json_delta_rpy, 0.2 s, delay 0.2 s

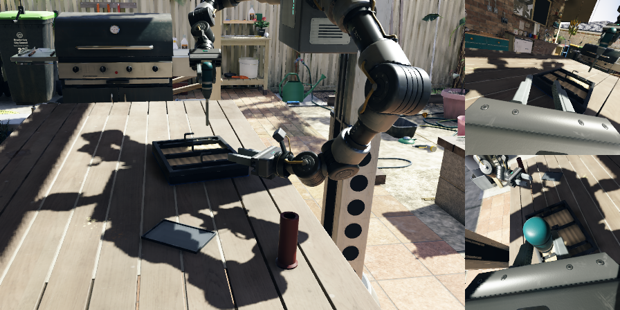R 388 -77 262, -6 76 -64, 100 8 0, 36. L 312 322 131, 81 -58 -2, -58 -81 1, 40. Base. Camera 407 1458 543, -7 -94 -34, -100 7 2

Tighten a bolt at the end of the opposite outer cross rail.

{"right": {"position": {"x": 5.4, "y": 1.3, "z": -14.6}, "grip": 0.24}}
